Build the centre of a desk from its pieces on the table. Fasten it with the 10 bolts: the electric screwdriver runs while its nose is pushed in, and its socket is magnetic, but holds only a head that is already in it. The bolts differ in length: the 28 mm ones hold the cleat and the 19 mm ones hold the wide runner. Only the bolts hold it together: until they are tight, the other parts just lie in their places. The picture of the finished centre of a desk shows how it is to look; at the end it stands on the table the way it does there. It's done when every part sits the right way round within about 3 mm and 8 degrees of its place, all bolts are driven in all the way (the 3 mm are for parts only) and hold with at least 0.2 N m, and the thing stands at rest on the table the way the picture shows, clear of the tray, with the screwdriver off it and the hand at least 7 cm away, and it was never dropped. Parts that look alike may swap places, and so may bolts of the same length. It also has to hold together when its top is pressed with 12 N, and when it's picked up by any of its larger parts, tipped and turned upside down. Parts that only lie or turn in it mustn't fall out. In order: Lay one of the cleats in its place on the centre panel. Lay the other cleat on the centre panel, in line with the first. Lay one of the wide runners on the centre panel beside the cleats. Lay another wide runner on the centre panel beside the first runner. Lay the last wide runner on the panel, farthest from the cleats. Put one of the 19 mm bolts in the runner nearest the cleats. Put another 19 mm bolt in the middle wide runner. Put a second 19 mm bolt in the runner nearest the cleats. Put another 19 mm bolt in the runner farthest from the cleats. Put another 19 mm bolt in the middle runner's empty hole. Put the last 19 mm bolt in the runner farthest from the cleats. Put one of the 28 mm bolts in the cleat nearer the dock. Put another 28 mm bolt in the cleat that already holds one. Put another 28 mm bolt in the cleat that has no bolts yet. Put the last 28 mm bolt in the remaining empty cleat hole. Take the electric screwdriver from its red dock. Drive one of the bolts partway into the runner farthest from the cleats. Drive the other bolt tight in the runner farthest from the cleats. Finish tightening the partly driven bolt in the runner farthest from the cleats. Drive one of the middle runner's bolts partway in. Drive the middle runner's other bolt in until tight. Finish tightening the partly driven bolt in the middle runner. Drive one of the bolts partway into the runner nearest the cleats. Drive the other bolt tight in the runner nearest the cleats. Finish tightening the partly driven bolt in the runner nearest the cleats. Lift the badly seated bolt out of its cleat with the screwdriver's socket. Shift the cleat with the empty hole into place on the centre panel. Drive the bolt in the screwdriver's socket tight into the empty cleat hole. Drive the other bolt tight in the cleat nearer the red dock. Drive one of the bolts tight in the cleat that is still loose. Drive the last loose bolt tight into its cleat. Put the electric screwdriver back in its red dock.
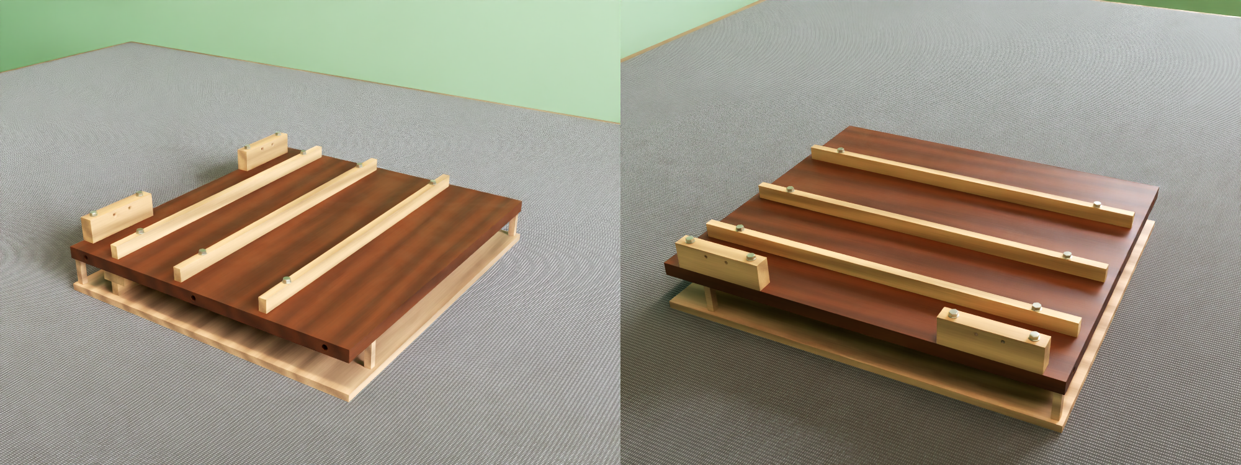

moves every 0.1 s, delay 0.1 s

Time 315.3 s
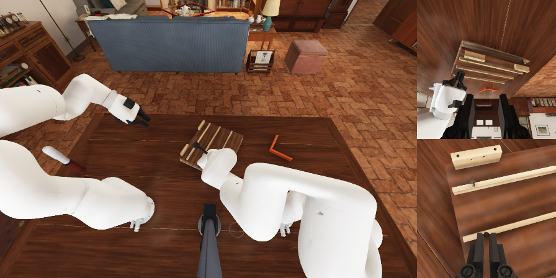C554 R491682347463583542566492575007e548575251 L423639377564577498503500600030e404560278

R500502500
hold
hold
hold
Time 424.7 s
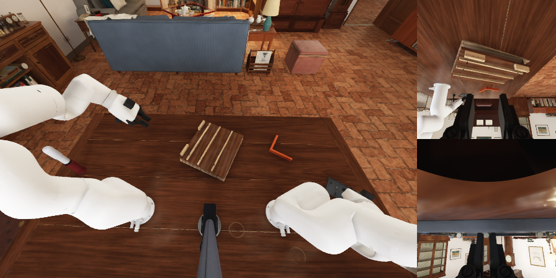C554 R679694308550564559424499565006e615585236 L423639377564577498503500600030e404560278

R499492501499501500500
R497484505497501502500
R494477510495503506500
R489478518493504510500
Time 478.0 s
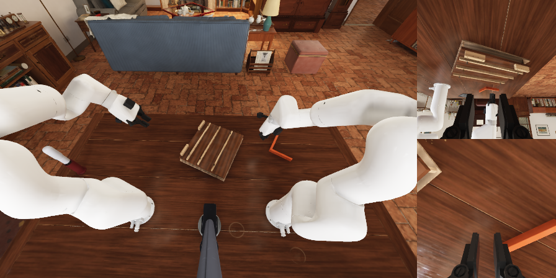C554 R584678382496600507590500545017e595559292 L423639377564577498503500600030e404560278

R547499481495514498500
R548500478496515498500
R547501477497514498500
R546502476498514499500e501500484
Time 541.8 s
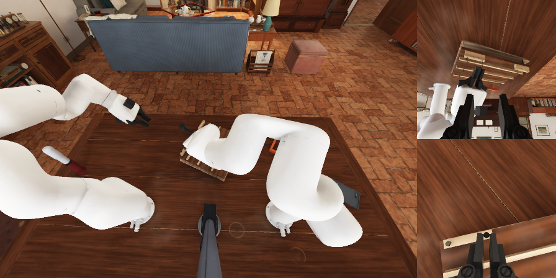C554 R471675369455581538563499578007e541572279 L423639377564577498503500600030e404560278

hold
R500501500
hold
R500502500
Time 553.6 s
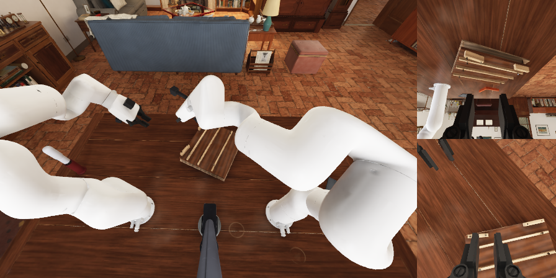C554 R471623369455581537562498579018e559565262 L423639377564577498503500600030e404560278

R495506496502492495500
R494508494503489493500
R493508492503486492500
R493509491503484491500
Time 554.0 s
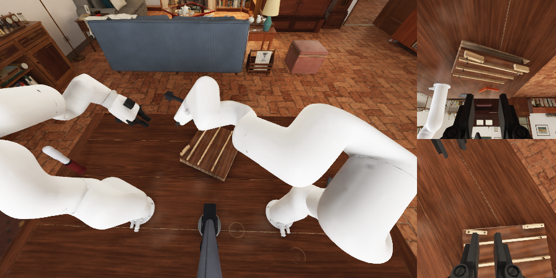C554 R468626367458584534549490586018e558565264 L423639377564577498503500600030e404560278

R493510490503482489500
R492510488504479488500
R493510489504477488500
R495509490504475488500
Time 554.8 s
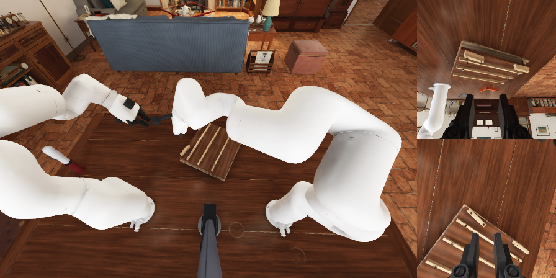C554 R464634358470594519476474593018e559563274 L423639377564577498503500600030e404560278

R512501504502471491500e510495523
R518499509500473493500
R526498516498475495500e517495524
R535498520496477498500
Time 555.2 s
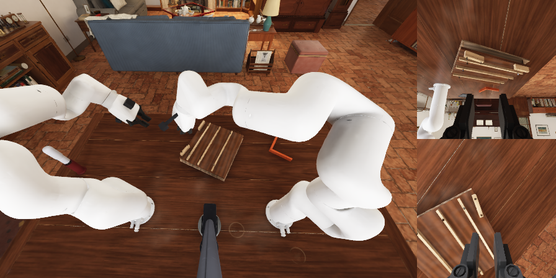C554 R470635361476597509436477574018e562561283 L423639377564577498503500600030e404560278

R547496528495481502500
R559497530492485505500
R569496531491489510500e538498516
R571493526491493514500
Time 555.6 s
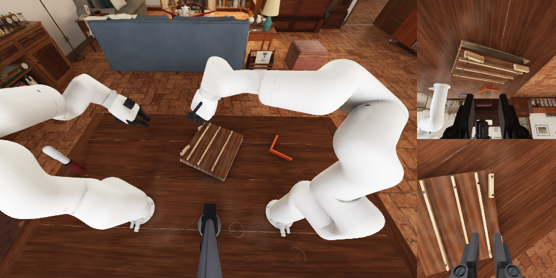C554 R492633373471595494420479556018e574559293 L423639377564577498503500600030e404560278

R570487520494494517500e539500498
R576483521498497519500e538501490
R573482516502499519500e532502482
R572483514506502517500e525502476
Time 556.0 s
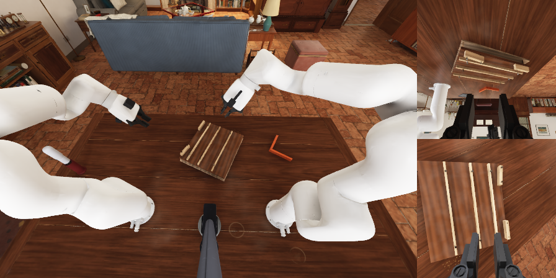C554 R523627381448584486423461551018e592559293 L423639377564577498503500600030e404560278

R572486513508506514500e517502472
R574486510511508513500e511502469
R575486506513510511500e504503466
R572486501515511508500e497503464
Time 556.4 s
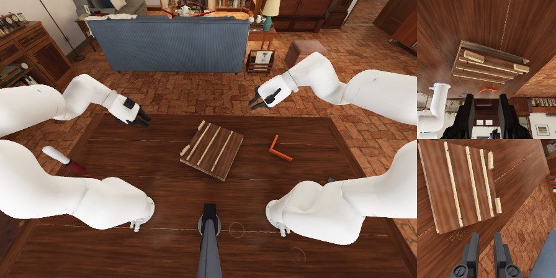C554 R555620386430571503439438550018e601560281 L423639377564577498503500600030e404560278

R570486496516511506500e490503464
R571485491518512504500e483504465
R566487486518512502500e476504468
R563488482518513499500e471505472
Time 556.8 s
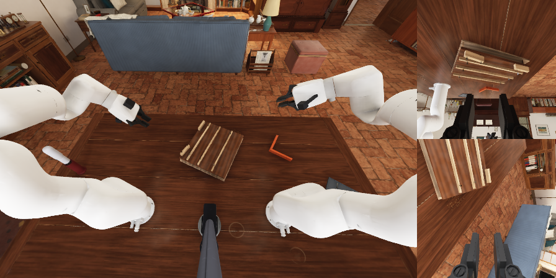C554 R585614384428561533453422540018e597562265 L423639377564577498503500600030e404560278

R560488479518513496500e465505476
R557489476517514493500e461506482
R555491473516514492500e457506488
R551493472514514490500e455506496
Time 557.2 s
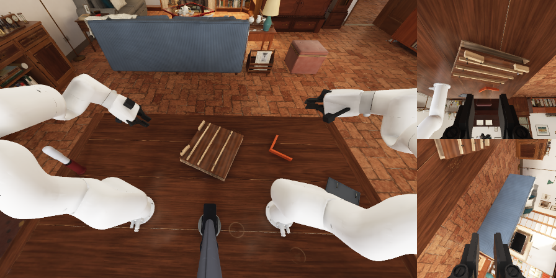C554 R610609374441552562454416527018e582564254 L423639377564577498503500600030e404560278

R547496470513514488500e454506503
R544496469511515487500e455507509
R541498467509515487500e456508515
R537499467507514486500e459507521
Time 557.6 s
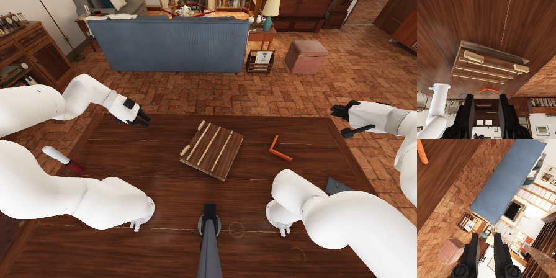C554 R630607361466547581444420523018e563567254 L423639377564577498503500600030e404560278

R535502467505514485500e463507526
R533504467503513484500e467507530
R531506466501512483500e472507534
R528508466498510481500e477507536
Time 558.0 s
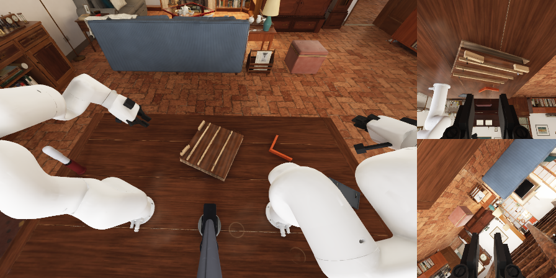C554 R645608346494546589432433530018e547570265 L423639377564577498503500600030e404560278

R526511466494508480500e482506537
R522512468491506481500e488505535
R519513469490504483500e492504533
R517512470490503484500e496504532
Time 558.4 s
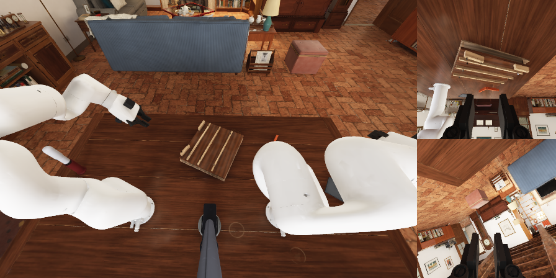C554 R656613332518552584420458543018e539573281 L423639377564577498503500600030e404560278

R513512473490502486500e498504529
R511511475490502488500e499504526
R510510477490501490500e501503523
R508509479491501492500e503502520
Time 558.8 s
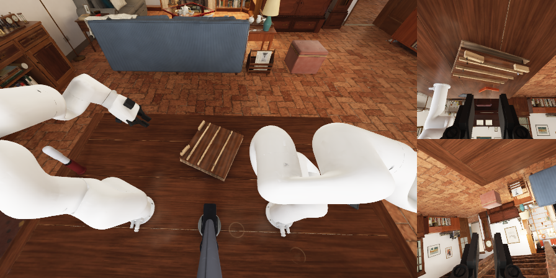C554 R661618320531558575415482549018e537574293 L423639377564577498503500600030e404560278

R506508482492501493500e502503518
R505507485493501495500e502502515
R504506488495500496500e503501512
R503503491496500497500
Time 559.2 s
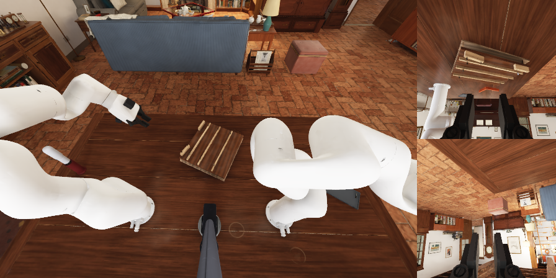C554 R664621312538563568414496551018e539575301 L423639377564577498503500600030e404560278

R501503494497500498500
R501501497
hold
hold
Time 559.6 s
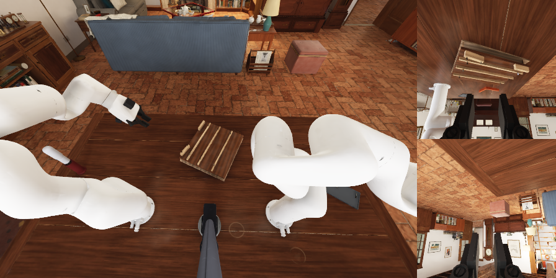C554 R665622310539564566414500551018e539576303 L423639377564577498503500600030e404560278

hold
hold
R500501500e501501504
R500507499
R500517499
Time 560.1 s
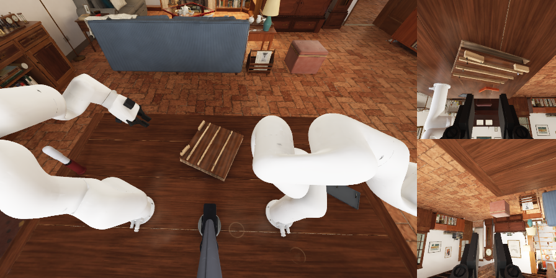C554 R665623310539564566414500551018e539576304 L423639377564577498503500600030e404560278

R500530500
R500541501e507494496
R500547500
R500549500e517487493
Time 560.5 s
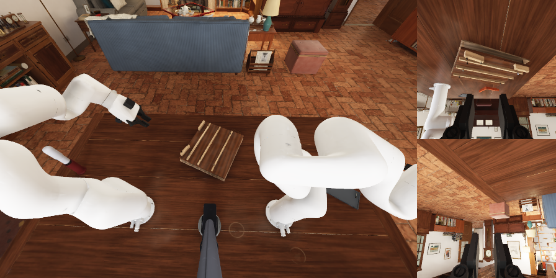C554 R665637310539564566414500551018e541574302 L423639377564577498503500600030e404560278

R499550501
R498550501
R499551501e538480486
R500549501
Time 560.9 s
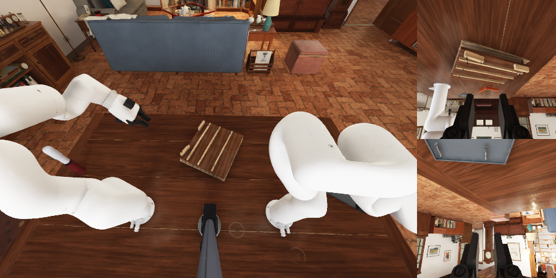C554 R665658310539564566414499551018e552566297 L423639377564577498503500600030e404560278

R499548499
R499545499
R500538499
R500533499
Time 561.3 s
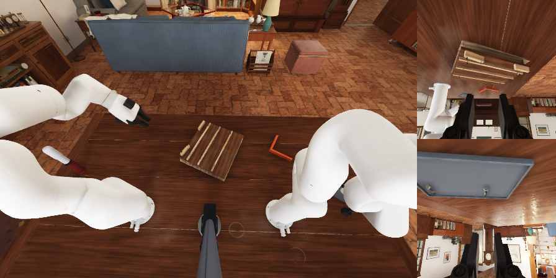C554 R664678310539564566414500551018e575559290 L423639377564577498503500600030e404560278

R500521499
R500512499
R501505500
hold
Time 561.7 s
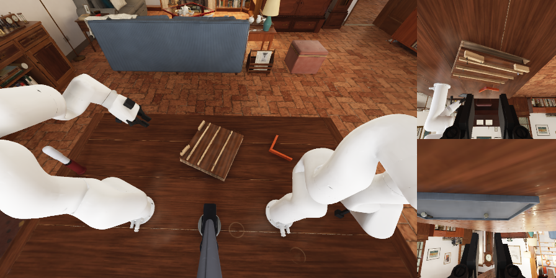C554 R664687310539564566414500551018e590558285 L423639377564577498503500600030e404560278

R500500500
hold
hold
hold
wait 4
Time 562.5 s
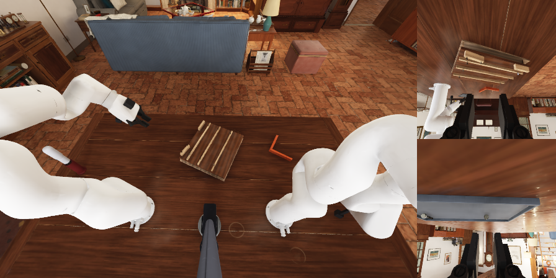C554 R664687310539564566414500551018e590558285 L423639377564577498503500600030e404560278

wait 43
R502502503500501500500
R504504506
R505508509
R506510510500501500500
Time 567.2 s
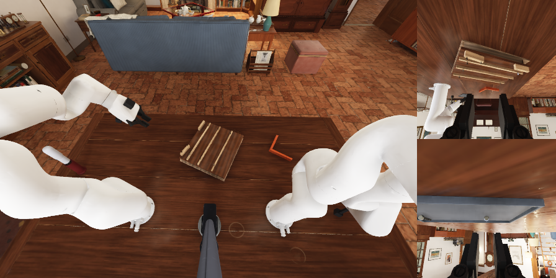C554 R665688312540564565415500552018e592558285 L423639377564577498503500600030e404560278

R505510509
R504507506
R501504502
hold
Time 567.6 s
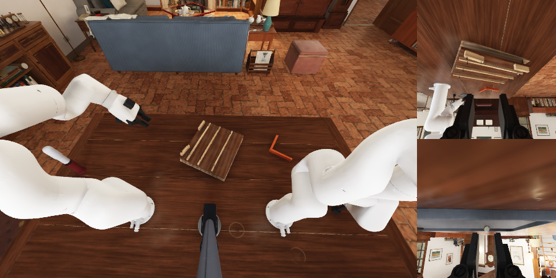C554 R667692315540564565415500553018e599560283 L423639377564577498503500600030e404560278

hold
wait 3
R500501500
hold
R500502500
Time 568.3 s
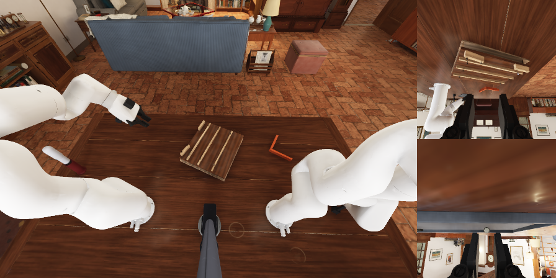C554 R667692315540564565415500553018e600560283 L423639377564577498503500600030e404560278

R500502500
hold
R500501500
R500502500
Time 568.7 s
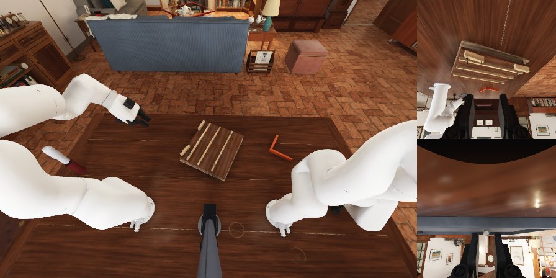C554 R667693315540564565415500553018e601560283 L423639377564577498503500600030e404560278

hold
R500501500
R499502500
R499502500500500500490
hold
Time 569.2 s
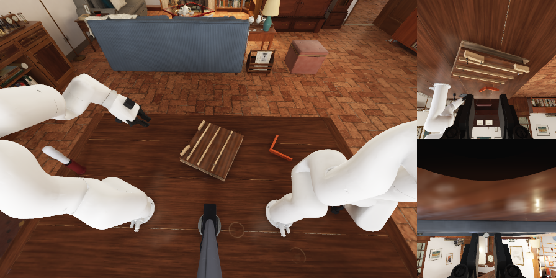C554 R667694315540564565415500553018e602560283 L423639377564577498503500600030e404560278

hold
hold
R500501500
hold
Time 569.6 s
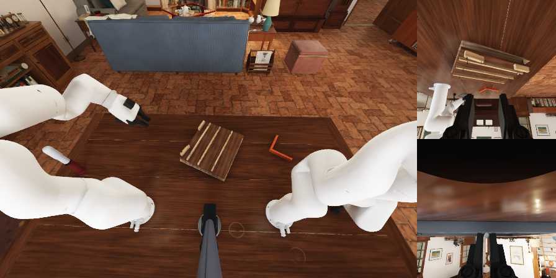C554 R667694315540564565415500553007e602560283 L423639377564577498503500600030e404560278

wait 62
R500499500
R499495500
R497490502498499501500
R493483505495495502500
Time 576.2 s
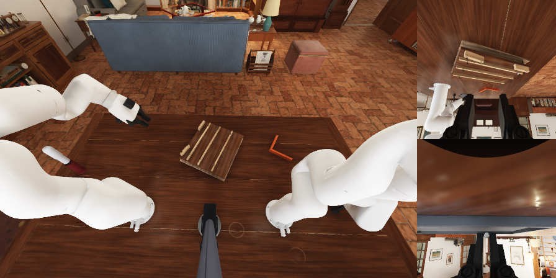C554 R667692315540564565415500553007e601560283 L423639377564577498503500600030e404560278

R488479510492490503500
R481480516487485505500
R474485520482481506500
R471492522479478506500
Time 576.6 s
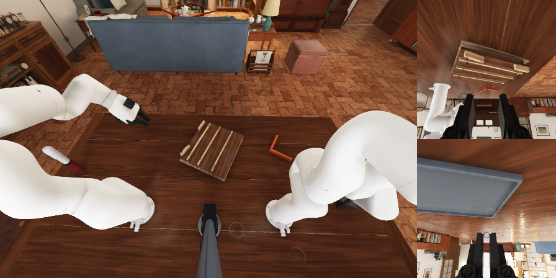C554 R660684320525576560407501537007e583558288 L423639377564577498503500600030e404560278

R471497523478476505500
R469498525477475504500e472506509
R467497525477475502500
R465496523477475501500
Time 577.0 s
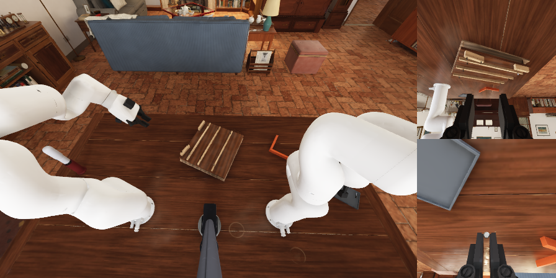C554 R647682330502593536400502502007e568560291 L423639377564577498503500600030e404560278

R465495523479476499500
R463494527481474497500e472511502
R461494528485473497500
R459493530489471498500
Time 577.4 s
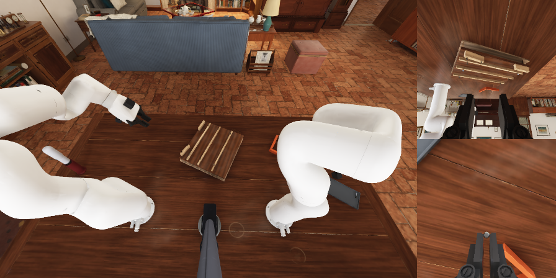C554 R631680341498600506407500464007e555564293 L423639377564577498503500600030e404560278

R459494528493472499500e489504489
R457494531497471500500
R457496530499471501500e498500487
R459497528500472501500
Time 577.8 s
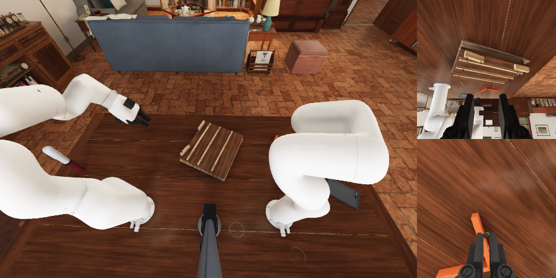C554 R613677354500600496431497428007e549566288 L423639377564577498503500600030e404560278

R459496527500472501500
R457494525500473501500e504498492
R454493526501472501500
R453495525500473501500e506497497
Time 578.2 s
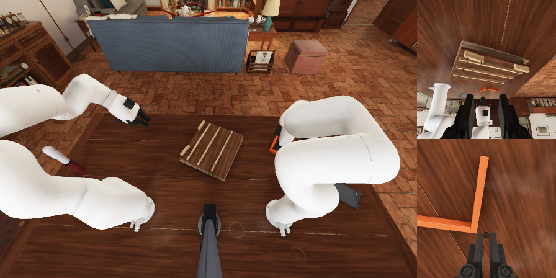C554 R594675366502600496466497406007e550566284 L423639377564577498503500600030e404560278

R453496524500473500500
R454495523500473500500
R453495522500473501500e512495507
R451495520501474501500
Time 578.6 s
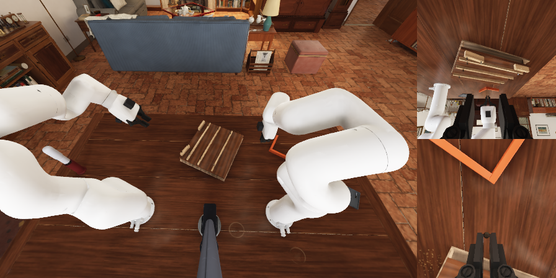C554 R574673376503600497507497400007e554564284 L423639377564577498503500600030e404560278

R449496519501473500500
R452498519500473500500e510497516
R455498518501474500500
R454497516502474499500
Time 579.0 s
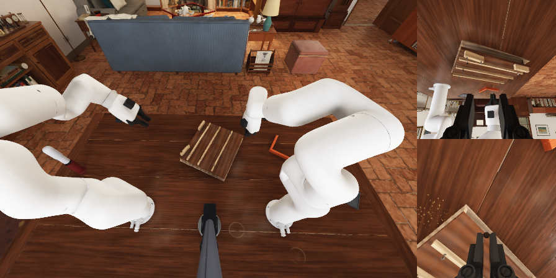C554 R553672384504600498546497411007e559562290 L423639377564577498503500600030e404560278

R452496515504474497500
R450495514507474495500
R450494514509474494500
R449495515512474493500
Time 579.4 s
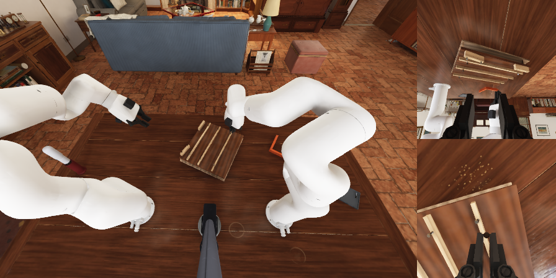C554 R532670391508599508577499436007e553565293 L423639377564577498503500600030e404560278

R448496514514474492500
R449494512515474493500
R449493513516474495500
R450495512517474496500
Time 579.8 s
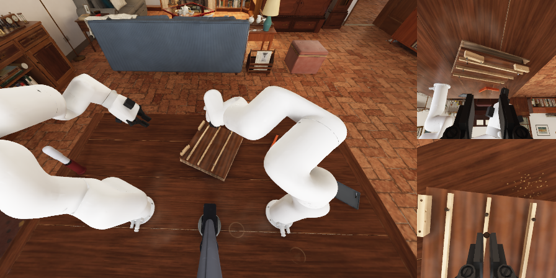C554 R509667397511594532596499471007e544569289 L423639377564577498503500600030e404560278

R453499510516475497500
R460505509514479499500
R470511507511484500500
R481517504508489500500
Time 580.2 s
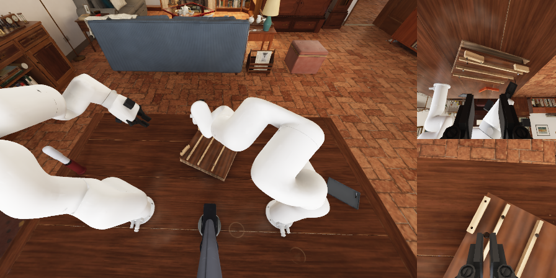C554 R490668401500584553600497504007e537574288 L423639377564577498503500600030e404560278

R491517502504494500500
R499513502502498500500
R500506502
hold
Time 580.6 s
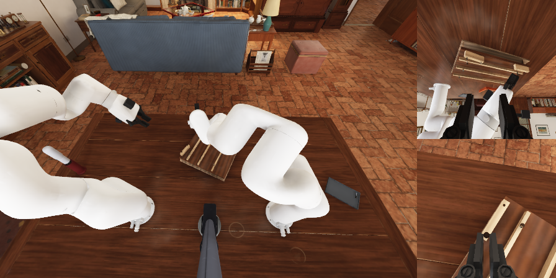C554 R486674402496581558599496512007e533578289 L423639377564577498503500600030e404560278

R501501500
hold
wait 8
R500501500
R500502500
